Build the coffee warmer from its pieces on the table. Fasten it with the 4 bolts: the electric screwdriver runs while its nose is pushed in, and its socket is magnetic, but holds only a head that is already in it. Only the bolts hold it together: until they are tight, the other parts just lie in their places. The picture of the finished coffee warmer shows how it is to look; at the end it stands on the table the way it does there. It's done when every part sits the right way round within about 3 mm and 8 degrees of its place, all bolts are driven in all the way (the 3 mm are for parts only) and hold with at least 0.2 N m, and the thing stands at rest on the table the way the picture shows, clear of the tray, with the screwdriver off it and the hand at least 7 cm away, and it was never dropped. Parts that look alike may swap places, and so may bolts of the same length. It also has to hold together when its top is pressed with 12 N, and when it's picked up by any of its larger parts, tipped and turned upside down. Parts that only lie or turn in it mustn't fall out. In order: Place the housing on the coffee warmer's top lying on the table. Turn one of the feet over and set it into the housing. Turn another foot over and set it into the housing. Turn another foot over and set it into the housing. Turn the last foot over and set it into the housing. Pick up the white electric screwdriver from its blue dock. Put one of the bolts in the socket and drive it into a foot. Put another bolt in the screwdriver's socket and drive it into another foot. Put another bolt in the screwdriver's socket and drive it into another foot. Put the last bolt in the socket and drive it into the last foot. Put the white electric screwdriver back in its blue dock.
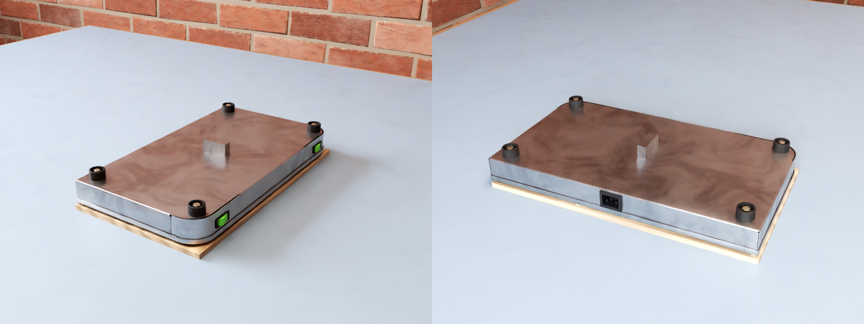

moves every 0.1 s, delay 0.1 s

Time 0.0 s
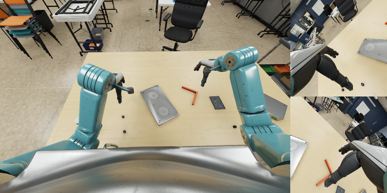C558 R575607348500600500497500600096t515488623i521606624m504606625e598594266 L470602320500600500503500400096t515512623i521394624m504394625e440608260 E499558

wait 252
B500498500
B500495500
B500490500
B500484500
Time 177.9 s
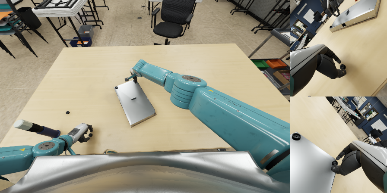C557 R482637374499600502464498593013t515527624i515567626m507543574e534565297 L423646281500600502485502401014t515474625i516433625m506457574e366550240 E499558

hold
Lt500499500
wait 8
Lt501500500
hold
hold
hold
hold
hold
L500501500
Lt500497500i499503500
L500500500t500495500i500505500
Li500505500
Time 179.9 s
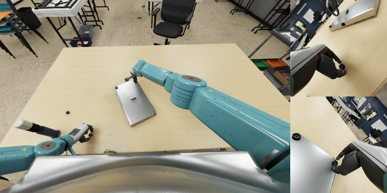C557 R482637374499600502464498593013t515527624i515567626m507543574e534565297 L423646281500600502485502401014t515474624i515433625m506457574e367551240 E499558

Lt500495500i500504500
Lt500497499i500504499
Lt501495499i501505499m500500497
Li501505499
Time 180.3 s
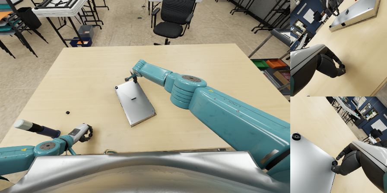C557 R482637374499600502464498593013t515527624i515567626m507543574e534565297 L423646281500600502485502401007t515470625i515438626m506457574e367551240 E499558

Lm500500497
Lt500495499m500500497
Lm500500497
Lm500500497
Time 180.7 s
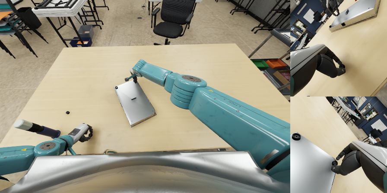C557 R482637374499600502464498593013t515527624i515567626m507543574e534565297 L423646281500600502485502401006t515469624i516439626m507457570e367551240 E499558

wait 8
Lm500499499
hold
Lt501496499
hold
hold
hold
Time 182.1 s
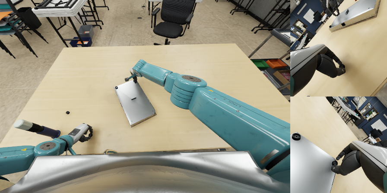C557 R482637374499600502464498593013t515527624i515567626m507543574e534565297 L423646281500600502485502401007t515469624i516439626m507456567e367551240 E499558

hold
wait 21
R500498500 L500499500
R500496500 L500496500
R500492501 L501491501499500499500
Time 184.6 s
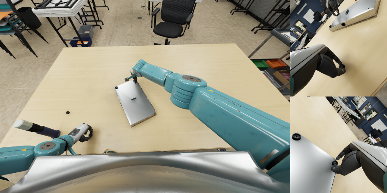C557 R482637374499600502464498593013t515527624i515567626m507543574e535565297 L423646281500600502485502401007t516469624i516439626m507456567e367551240 E499558

R501489500501501502500 L502488503498498498500
R502486498504502504500t500496500i500504500 L503487507495496496500
R505484496506503506500 L505486510493495493500
R504484492508504509500e542505506 L508486514491494491500
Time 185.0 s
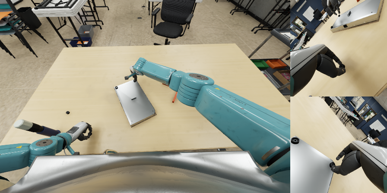C557 R483632374497600505465495594014t515527624i515567626m507543574e543565300 L424642283503600499488499401007t516469624i516439626m507456567e366548239 E499558

R504485488509505512500 L510488516489492490500
R503484482511505514500 L512487518489492489500
R502481476512505514500 L513486518488492488500
R501478469512504514500 L514485518488492488500
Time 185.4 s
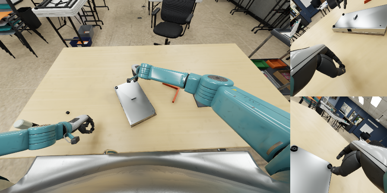C557 R484625370482597519474477594019t515523624i515571626m507543574e560570300 L429636289518597485497486401007t516469624i516439626m507456567e366546241 E499558

R499477464512504515500 L516483519488492488500
R498477461512503515500e524525478 L519480519488492488500e503498518
R499476458512502515500 L522478519488493488500
R500476458512502515500 L525476520488494488500
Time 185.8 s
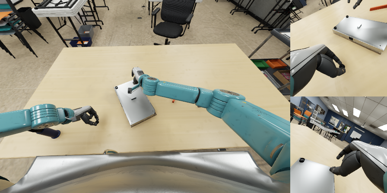C557 R483615356465586537486456589019t515523624i515571626m507543574e573580292 L436629296537589472504468405007t516469624i516439626m507456567e367546247 E499558

R500478458512501515500e515524473 L529476520487496487500
R499481461512500515500 L529474522487497487500
R498483465512499515500 L528472523487498487500
R498484469512499515500e505517475 L525472523488499486500
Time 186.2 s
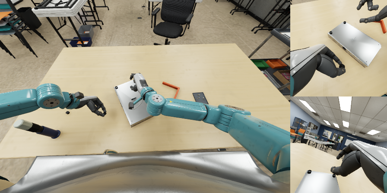C557 R482604339448569551499440580019t515523624i515571626m507543574e580590281 L448618304554574460503451413006t516469624i516439626m507456567e370546258 E499558

R497486473512499515500 L521474523489499485500
R497488477512498515500 L517477523490500484500
R497489480511497515500 L514479522490501484500
R496489483511497515500e498507488 L510481520491501484500
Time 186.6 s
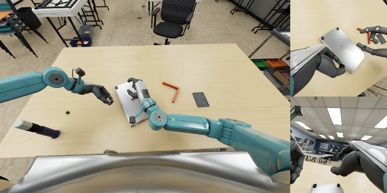C557 R481597328435546560512428568019t515523624i515571626m507543574e582596271 L458606314567554450492437422006t516469624i516439626m507456567e374547267 E499558

R495490486511497516500 L507484518492501483500
R494490489510497515500 L505486516493500483500t500496499
R492491493509498513500 L505487515494500482500
R491494498507498510500 L505487515494501482500
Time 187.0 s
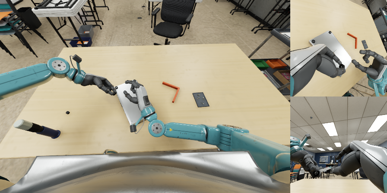C557 R479591322425521562526422557019t515523624i515571626m507543574e580599266 L462598321577530443475432431006t516469624i516439626m507456567e378552272 E499558

R489497502505498507500 L504488514494501482500i500505498
R490499504 L503490512495500484500
R492499504 L503492510496500486500
R496500503 L503493508497501489500
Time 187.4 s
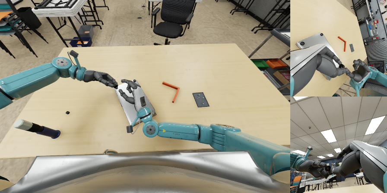C557 R475589322422508562533421552019t515523624i515571626m507543574e574600268 L464592327581505441458435437006t515469624i516440625m507456567e383558276 E499558

L502495505497501492500i500504499
L501498502498500495500
hold
L500500500
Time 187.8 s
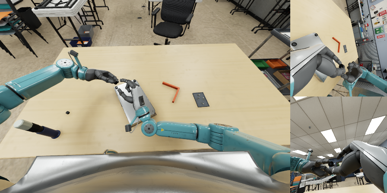C557 R474589323422508562533421552019t515523624i515571626m507543574e573600268 L465589329580492440449439440006t515469624i516439625m507456567e387562277 E499558

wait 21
Rt500501500i500499500
R499500501t500503500i500497500
R497499502t500505499i500494499m500500498
R494499504t500505499m500500497
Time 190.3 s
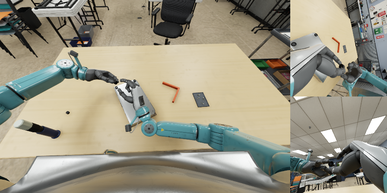C557 R474589323422508562533421552018t515524624i515570626m507543574e573600268 L465589329580492440449439440006t515469624i516439625m507456567e387562277 E499558

R492499505t500504499i500495499m500500497
R491500506m500500497
R491500506t500502500m500500497
R493500505t500497501i500503501m500500502
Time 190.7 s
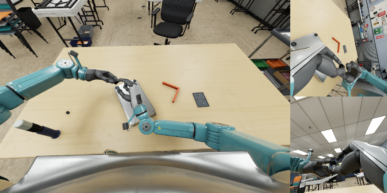C557 R471589325422508562533421552010t515529623i516564625m507543570e570600270 L465589329580492440449439440006t515469624i516439625m507456567e387562277 E499558

R495500504t500497501m500500505
R497500502
hold
hold
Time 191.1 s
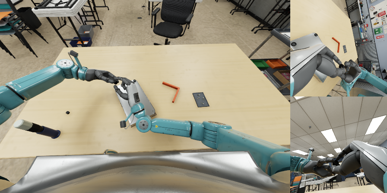C557 R468589326422508562533421552013t515527624i516567626m507543574e568599270 L465589329580492440449439440006t515469624i516439625m507456567e387562277 E499558

Rt500503500i500496500
Rt500505500i500494500
hold
Rt500504500i500494500
Rt500504500i500499499 Lt500496499
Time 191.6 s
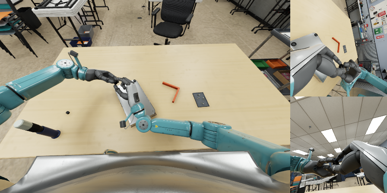C557 R468589326422508562533421552008t515530624i516562626m507543574e567599270 L465589329580492440449439440006t515469624i516439625m507456567e387562277 E499558

Rt500501500i500496499
Rt501503499i501494498m500500497
Rt500503499
Rt500505499m500500497
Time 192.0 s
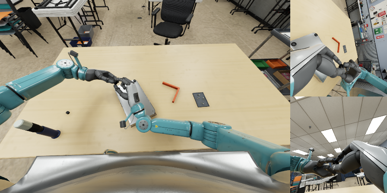C557 R468589326422508562533421552007t515531625i515561626m507543574e568599270 L465589329580492440449439440006t515469624i516439625m507456567e387562277 E499558

Rm500500497
Rm500500497
Rm500500497
Rm500500497
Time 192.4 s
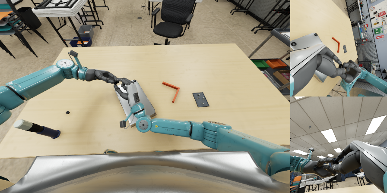C557 R468589326422508562533421552006t515531625i516560625m507544570e568599270 L465589329580492440449439440006t515469624i516439625m507456567e387562277 E499558

hold
hold
hold
hold
hold
hold
Rt501505499
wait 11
Li501504499
Lt500498500i500502500
Lt500501500i500499500
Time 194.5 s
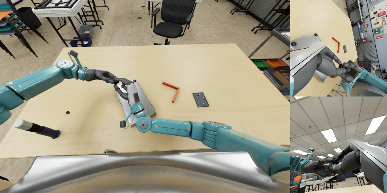C557 R468589326422508562533421552006t515531625i516560625m507544567e568599270 L465589329580492440449439440006t515469624i516439625m507456567e387562277 E499558

hold
Lt500502500i500498500
Lt500502500i500498500
Lt500503500i500496500
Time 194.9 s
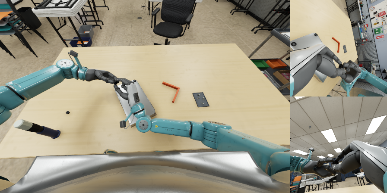C557 R468589326422508562533421552006t515531625i516560625m507544567e568599270 L465589329580492440449439440009t515470624i516438625m507456567e387562277 E499558

Lm500500502
Li499497500m500501504
hold
Li500499500m500501504
